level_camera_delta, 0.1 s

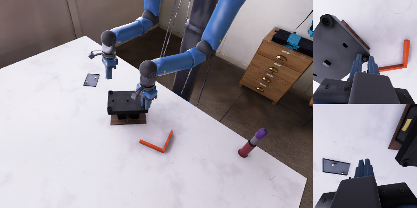R -207 718 819, -8 99 -12, 48 -7 -88, 4. L 11 711 615, 0 100 0, 70 0 -72, 18. Base. Camera 835, 7 75 66, 100 -9 0

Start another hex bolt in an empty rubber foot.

R543506484490480512497 L499493501500500500500 B500500500
